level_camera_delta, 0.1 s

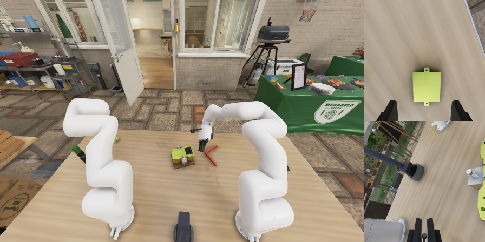R 129 652 477, -28 43 -86, -35 79 51, 6. L -586 725 686, 0 100 -1, 50 1 87, 66. Camera 816, 0 66 75, 100 0 0

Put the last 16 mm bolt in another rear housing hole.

R464501502503487532499
